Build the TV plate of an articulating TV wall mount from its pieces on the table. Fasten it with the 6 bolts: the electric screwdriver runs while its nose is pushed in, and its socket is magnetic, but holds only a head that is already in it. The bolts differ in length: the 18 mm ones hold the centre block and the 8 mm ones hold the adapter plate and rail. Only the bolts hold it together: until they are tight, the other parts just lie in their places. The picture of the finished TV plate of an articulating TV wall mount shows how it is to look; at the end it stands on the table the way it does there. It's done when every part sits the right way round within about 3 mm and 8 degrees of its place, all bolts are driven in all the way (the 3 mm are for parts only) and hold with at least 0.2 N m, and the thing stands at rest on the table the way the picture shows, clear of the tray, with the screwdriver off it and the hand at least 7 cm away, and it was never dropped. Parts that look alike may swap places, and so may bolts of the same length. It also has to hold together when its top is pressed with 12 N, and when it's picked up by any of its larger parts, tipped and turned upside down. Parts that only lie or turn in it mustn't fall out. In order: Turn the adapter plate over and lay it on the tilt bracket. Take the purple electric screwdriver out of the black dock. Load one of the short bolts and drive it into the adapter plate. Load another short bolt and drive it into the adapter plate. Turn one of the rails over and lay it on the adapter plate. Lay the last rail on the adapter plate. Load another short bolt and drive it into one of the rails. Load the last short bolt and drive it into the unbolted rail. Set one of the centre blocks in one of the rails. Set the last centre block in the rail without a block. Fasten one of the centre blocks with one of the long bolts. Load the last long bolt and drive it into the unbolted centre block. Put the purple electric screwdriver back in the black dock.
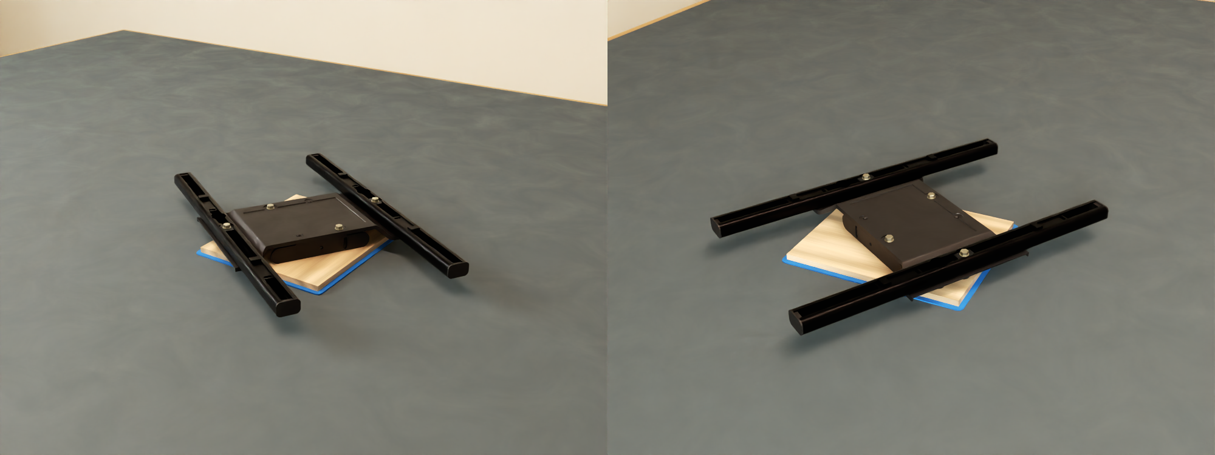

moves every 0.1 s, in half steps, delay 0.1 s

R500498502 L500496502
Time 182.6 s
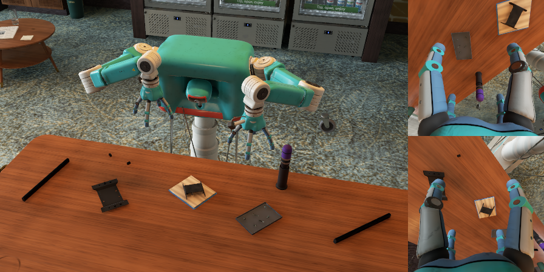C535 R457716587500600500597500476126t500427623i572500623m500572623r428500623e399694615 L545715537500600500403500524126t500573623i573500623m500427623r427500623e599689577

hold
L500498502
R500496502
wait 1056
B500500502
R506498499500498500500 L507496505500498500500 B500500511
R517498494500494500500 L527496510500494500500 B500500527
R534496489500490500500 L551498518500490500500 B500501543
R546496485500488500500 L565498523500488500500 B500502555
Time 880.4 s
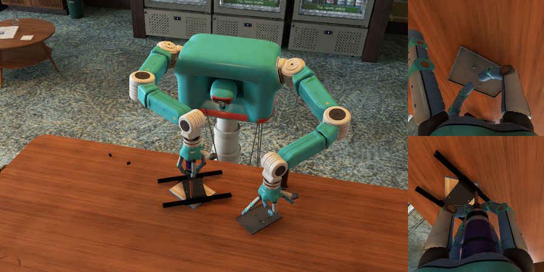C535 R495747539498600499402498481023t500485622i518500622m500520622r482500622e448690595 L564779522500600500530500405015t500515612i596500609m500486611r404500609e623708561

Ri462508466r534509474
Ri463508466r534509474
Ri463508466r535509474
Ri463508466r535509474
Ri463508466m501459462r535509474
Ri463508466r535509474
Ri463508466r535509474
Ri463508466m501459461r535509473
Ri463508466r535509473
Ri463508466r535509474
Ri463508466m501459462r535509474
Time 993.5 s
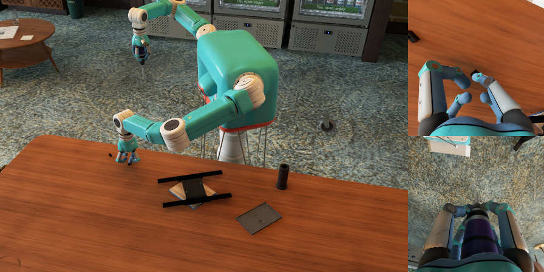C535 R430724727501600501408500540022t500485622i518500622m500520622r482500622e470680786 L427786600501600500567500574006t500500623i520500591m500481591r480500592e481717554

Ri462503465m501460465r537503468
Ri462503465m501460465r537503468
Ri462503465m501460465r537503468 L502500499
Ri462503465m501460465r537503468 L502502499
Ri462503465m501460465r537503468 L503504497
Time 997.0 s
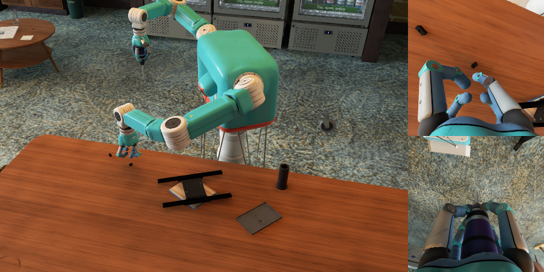C535 R430724727501600501408500540022t500485622i518500622m500520622r482500622e470680786 L428777598501600500567500574006t500500623i520500591m500481591r480500592e481712550

Ri462503465m501460465r537503469
Ri462503465m501460465r537503469
Ri462503465m501460465r537503469
Ri462503465m501460465r537503469
Ri462503465m501460465r537503469
Ri462503465m501460465r537503469
Ri462503465m501460465r537503469
Ri462503465m501460465r537503469
Ri462503465m501460465r537503469
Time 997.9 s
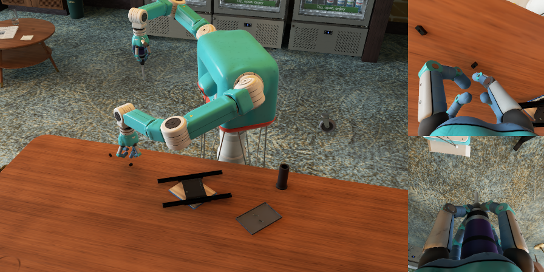C535 R430724727501600501408500540022t500485622i518500622m500520622r482500622e470680786 L428777598501600500567500574006t500500623i520500591m500481591r480500592e481712550

Ri462503465m501460465r537503469
Ri462503465m501460465r537503469
Ri462503465m501460465r537503469
Ri462503465m501460465r537503469
Ri462503465m501460465r537503469
Ri462503465m501460465r537503469
Ri462503465m501460465r537503469
Ri462503465m501460465r537503469
Ri462503465m501460465r537503469
Ri462503465m501460465r537503469
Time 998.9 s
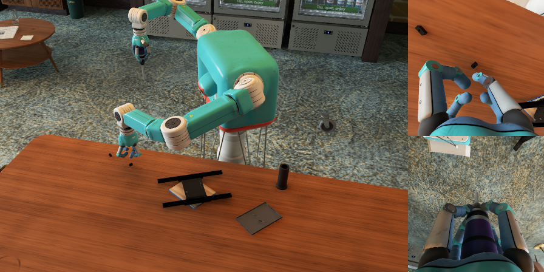C535 R430724727501600501408500540022t500485622i518500622m500520622r482500622e470680786 L428777598501600500567500574006t500500623i520500591m500481591r480500592e481712550

Ri462503465m501460465r537503469
Ri462503465m501460465r537503469
Ri462503465m501460465r537503469
Ri462503465m501460465r537503469
Ri462503465m501460465r537503469
Ri462503465m501460465r537503469
Ri462503465m501460465r537503469
Ri462503465m501460465r537503469
Ri462503465m501460465r537503469
Ri462503465m501460465r537503469
Ri462503465m501460465r537503469
Ri462503465m501460465r537503469
Ri462503465m501460465r537503469
Ri462503465m501460465r537503469
Ri462503465m501460465r537503469
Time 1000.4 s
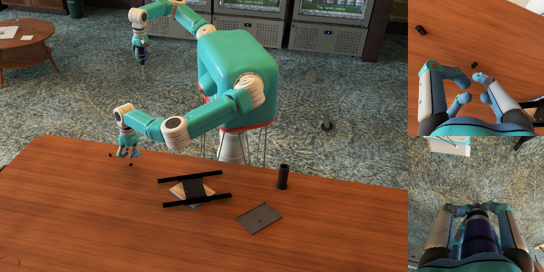C535 R430724727501600501408500540022t500485622i518500622m500520622r482500622e470680786 L428777598501600500567500574006t500500623i520500591m500481591r480500592e481712550

Ri462503465m501460465r537503469
Ri462503465m501460465r537503469
Ri462503465m501460465r536503469
Ri462503465m501460465r536503469
Rt500522486i462503465m501460465r537503469
Ri462503465m501460465r537503469
Ri462503465m501460465r536503469
Ri462503465m501460465r536503469
Ri462503465m501460465r536503469
Ri462503465m501460465r536503469
Ri462503465m501460465r536503469
Ri462503465m501460465r536503469
Ri462503465m501460465r536503469
Ri462503465m501460465r536503469
Ri462503465m501460465r536503469
Ri462503465m501460465r536503469
Ri462503465m501460465r536503469
Ri462503465m501460465r536503469
Ri462503465m501460465r536503469
Ri462503465m501460465r536503469
Ri462503465m501460465r536503469
Ri462503465m501460465r536503469
Ri462503465m501460465r536503469
Ri462503465m501460465r536503469
Ri462503465m501460465r536503469
Ri462503465m501460465r536503469
Ri462503465m501460465r536503469
Ri462503465m501460465r536503469
Ri462503465m501460465r536503469
Ri462503465m501460465r536503469
Ri462503465m501460465r536503469
Ri462503465m501460465r536503469
Ri462503465m501460465r536503469
Ri462503465m501460465r536503469
Ri462503465m501460465r536503469
Ri462503465m501460465r536503469
Ri462503465m501460465r536503469
Ri462503465m501460465r536503469
Ri462503465m501460465r536503469
Ri462503465m501460465r536503469
Ri462503465m501460465r536503469
Ri462503465m501460465r536503469
Ri462503465m501460465r536503469
Ri462503465m501460465r536503469
Ri462503465m501460465r536503469
Ri462503465m501460465r536503469
Ri462503465m501460465r536503469
Ri462503465m501460465r536503469
Ri462503465m501460465r536503469
Ri462503465m501460465r536503469
Ri462503465m501460465r536503469
Ri462503465m501460465r536503469
Ri462503465m501460465r536503469
Ri462503465m501460465r536503469
Ri462503465m501460465r536503469
Ri462503465m501460465r536503469
Ri462503465m501460465r536503469
Ri462503465m501460465r536503469
Ri462503465m501460465r536503469
Ri462503465m501460465r536503469
Ri462503465m501460465r536503469
Ri462503465m501460465r536503469
Ri462503465m501460465r536503469
Ri462503465m501460465r536503469
Ri462503465m501460465r536503469
Ri462503465m501460465r536503469
Ri462503465m501460465r536503469
Ri462503465m501460465r536503469
Ri462503465m501460465r536503469
Ri462503465m501460465r536503469
Ri462503465m501460465r536503469
Ri462503465m501460465r536503469
Ri462503465m501460465r536503469
Ri462503465m501460465r536503469
Ri462503465m501460465r536503469
Ri462503465m501460465r536503469
Ri462503465m501460465r536503469
Ri462503465m501460465r536503469
Ri462503465m501460465r536503469
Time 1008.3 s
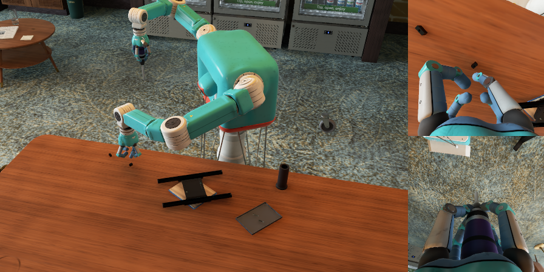C535 R430724727501600501408500540023t500485622i518500622m500520622r482500622e470680786 L428777598501600500567500574006t500500623i520500591m500481591r480500592e481712550

Ri462503465m501460465r536503469
Ri462503465m501460465r536503469
Ri462503465m501460465r536503469
Ri462503465m501460465r536503469
Ri462503465m501460465r536503469
Ri462503465m501460465r536503469
Ri462503465m501460465r536503469
Ri462503465m501460465r536503469
Ri462503465m501460465r536503469
Ri462503465m501460465r536503469
Ri462503465m501460465r536503469
Ri462503465m501460465r536503469
Ri462503465m501460465r536503469
Ri462503464m501460465r536503469
Ri462503464m501460465r536503469
Ri462503465m501460465r536503469
Ri462503465m501460465r536503469
Ri462503464m501460465r536503469
Ri462503464m501460465r536503469
Ri462503464m501460465r536503469
Ri462503464m501460465r536503469 Lt500509503i504500509m500498508r496500509
Ri462503464m501460465r536503469 Lt500527507i524500526m500485525r476500526
Ri462503464m501460465r536503469 Lt500551505i553500528m500463532r444500526
Ri462503464m501460465r536503469 Lt500556499i566500511m500455523r435500511
Ri462503464m501460465r536503469 Lt500545493i551500494m500461508r447500493
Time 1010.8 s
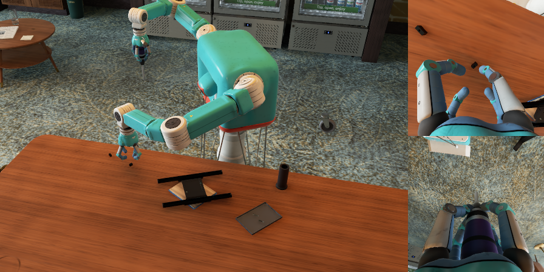C535 R430724727501600501408500540023t500485622i518500622m500520622r482500622e470680786 L428777598501600500567500574047t500527630i541500617m500467615r459500617e481712550

Ri462503464m501460465r536503469 Lt500525493i525500490r472500488
Ri462503464m501460465r536503469 Lt500511496i511500493
Ri462503464m501460465r536503469 Li507500495r495500496
Ri462503464m501460465r536503469 Lt500502499i505500496
Ri462503464m501460465r536503469 Lm500499500
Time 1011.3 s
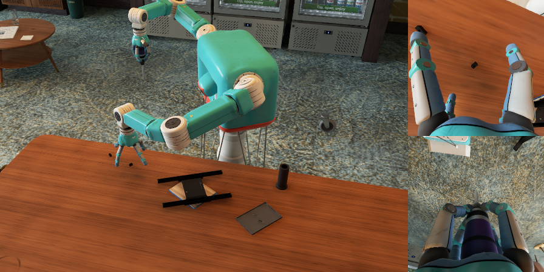C535 R430724727501600501408500540023t500485622i518500622m500520622r482500622e470680786 L428777598501600500567500574126t500572623i595500610m500428623r405500609e481712550

Ri462503464m501460465r536503469
Ri462503464m501460465r536503469
Ri462503464m501460465r536503469 Lt500498500m500502500
Ri462503464m501460465r536503469 L502496501500492500500t500494502m500508503
Ri462503464m501460465r536503469 L502498501500480500500t500483504i498500502m500524505r502500502
Ri462503464m501460465r536503469 L500498500500470500500t500473504i495500504m500540503r505500504
Ri462503464m501460465r536503469 L500498500499466502500t500465501i493500505m500552496
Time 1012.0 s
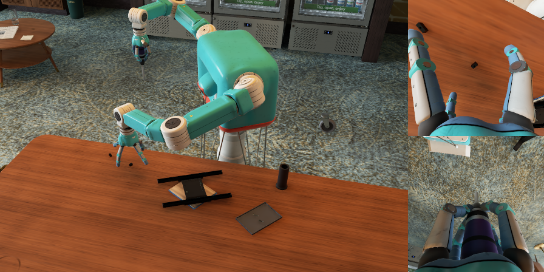C535 R430724727501600501408500540023t500485622i518500622m500520622r482500622e470680786 L428777598501600500561500579117t500566625i596500609m500436626r404500609e481712550

Ri462503464m501460465r536503469 L501498502499464502500t500476498i494500504m500536494r505500504
Ri462503464m501460465r536503469 L501498502500464500500t500477492i495500504m500531484r505500504
Ri462503464m501460465r536503469 L500498500500464500500t500491495i499500501m500511491r503500502
Ri462503464m501460465r536503469 L500500500500464500500t500501499i503500498m500495500r498500498
Ri462503464m501460465r536503469 L502500501500464500500t500505502i507500494m500480507r493500494
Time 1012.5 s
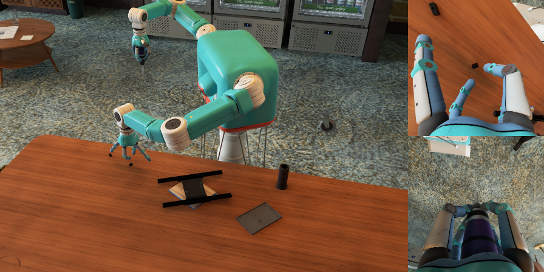C535 R430724727501600501408500540023t500485622i518500622m500520622r482500622e470680786 L428777599500600500532500595021t500526622i588500615m500491616r411500615e481714551

Ri462503464m501460465r536503469 L502498501500466500500t500506502i507500494m500479507r492500494
Ri462503464m501460465r536503469 L502496501499466502500t500507500m500481503
Ri462503464m501460465r536503469 L499498502499464502500i503500498
Ri462503464m501460465r536503469 L499498502500464500500t500505499m500491500
Ri462503464m501460465r536503469 L500498500500466500500t500503500m500496500
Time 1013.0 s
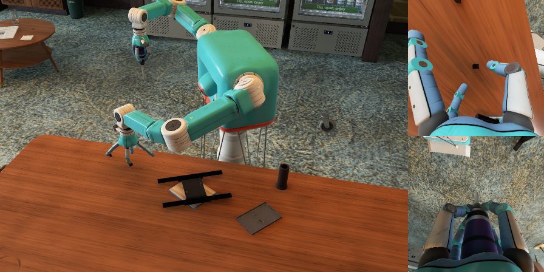C535 R430724727501600501408500540023t500485622i518500622m500520622r482500622e470680786 L428778599500600500499500600055t500535623i596500609m500466623r404500609e482715551

Ri462503464m501460465r536503469 L502498501500464500500t500505500m500494500
Ri462503464m501460465r536503469 L502500501500464500500t500500501m500499500
Ri462503464m501460465r536503469 L502500501500466500500t500499500
Ri462503464m501460465r536503469 L502498501500466500500
Ri462503464m501460465r536503469 L500498500499464502500t500495500m500505500
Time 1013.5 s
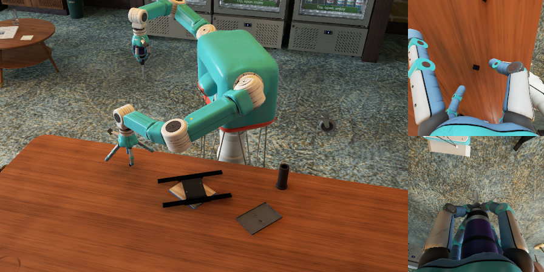C535 R430724727501600501408500540023t500485622i518500622m500520622r482500622e470680786 L428779599500600500465500594064t500538623i596500608m500461623r404500609e482716552

Ri462503464m501460465r536503469 L499498502499464502500t500495500
Ri462503464m501460465r536503469 L501498502500464500500t500495500m500505500
Ri462503464m501460465r536503469 L500498500500464500500t500495500m500505500
Ri462503464m501460465r536503469 L500498500500468500500t500495500m500505500
Ri462503464m501460465r536503469 L502498501500474500500t500495500m500505500
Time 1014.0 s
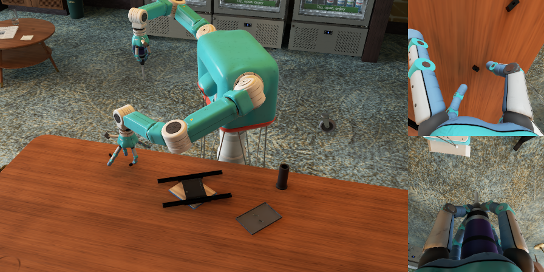C535 R430724727501600501408500540023t500485622i518500622m500520622r482500622e470680786 L427780599500600500436501577052t500532623i596500608m500467623r404500609e482718552

Ri462503464m501460465r536503469 L502496501500482500500m500505500
Ri462503464m501460465r536503469 Lt500495498m500507498
Ri462503464m501460465r536503469 Lt500485494i497500502m500520492r503500502
Ri462503464m501460465r536503469 Lt500501500i498500502m500500501r502500502
Ri462503464m501460465r536503469 Lt500505502i501500499r499500499
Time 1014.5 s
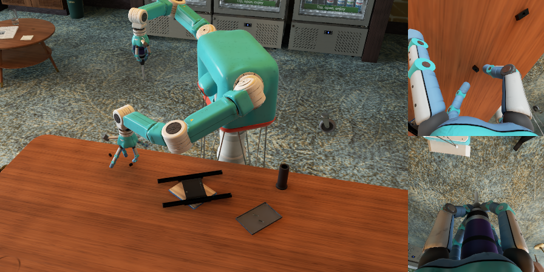C535 R430724727501600501408500540023t500485622i518500622m500520622r482500622e470680786 L427780599501600500426501567031t500522621i596500609m500478621r405500609e482718553

Ri462503464m501460465r536503469 Lt500508503m500491504
Ri462503464m501460465r536503469
Ri462503464m501460465r536503469
Ri462503464m501460465r536503469 Lr498500498
Ri462503464m501460465r536503469 Li502500498
Ri462503464m501460465r536503469
Ri462503464m501460464r536503469
Ri462503464m501460464r536503469
Ri462503464m501460465r536503469
Ri462503464m501460465r536503469
Ri462503464m501460465r536503469
Ri462503464m501460464r536503469
Ri462503464m501460464r536503469
Ri462503464m501460465r536503469
Ri462503464m501460465r536503469
Ri462503464m501460465r536503469
Ri462503464m501460464r536503469
Ri462503464m501460464r536503469
Ri462503464m501460465r536503469
Ri462503464m501460465r536503469
Ri462503464m501460465r536503469
Ri462503464m501460464r536503469
Ri462503464m501460464r536503469
Ri462503464m501460465r536503469
Ri462503464m501460465r536503469
Ri462503464m501460465r536503469
Ri462503464m501460464r536503469 Lt500498500m500503500
Ri462503464m501460464r536503469 L501504498t500490500m500505500
Ri462503464m501460465r536503469 L501512498501500502500t500495500m500505500r498500498
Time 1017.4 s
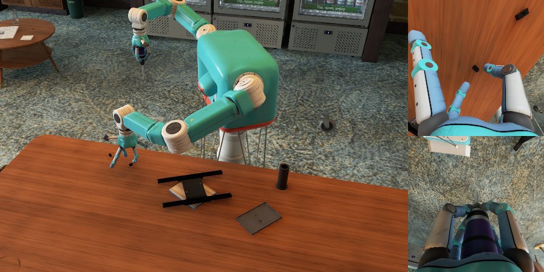C535 R430724727501600501408500540023t500485622i518500622m500520622r482500622e470680786 L427780599501600500426501567040t500527623i595500610m500474623r405500610e482718553

Ri462503464m501460465r536503469 L500520500t500495500m500506500e505520504
Ri462503464m501460465r536503469 L502524501t500497500m500506500
Ri462503464m501460464r536503469 L502518501t500497499i501500499m500504498r499500499
Ri462503464m501460464r536503469 Lt500493497i499500501m500509496r501500501
Ri462503464m501460465r536503469 Lt500493497i496500503m500508496r503500503
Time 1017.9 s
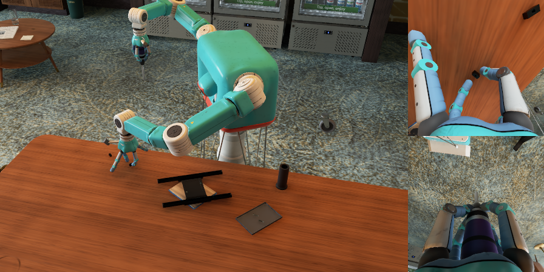C535 R430725727501600501408500540023t500485622i518500622m500520622r482500622e470680786 L427785599500600500426500567023t500518623i595500610m500482623r406500610e483722553

Ri462503464m501460465r536503469 Li495500504m500506498r505500504
Ri462503464m501460465r536503469 Lt500498500i495500504r505500504
Ri462503464m501460464r536503469 Li495500504r504500503
Ri462503464m501460464r536503469 Lt500505503i506500495m500494503r495500496
Ri462503464m501460465r536503469 Li505500496r495500496
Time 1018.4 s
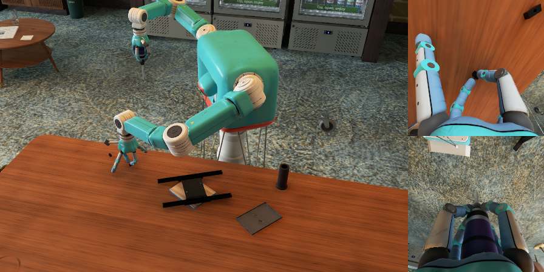C535 R430724727501600501408500540023t500485622i518500622m500520622r482500622e470680786 L427786599500600500426500567009t500512621i590500614m500489620r411500614e483722553

Ri462503464m501460465r536503469 Lr495500496
Ri462503464m501460465r536503469 L502498501i504500497r496500496
Ri462503464m501460464r536503469 L502502501t500501500i503500497m500499501
Ri462503464m501460464r536503469 L502502501
Ri462503464m501460465r536503469 L500502500i503500497r497500497
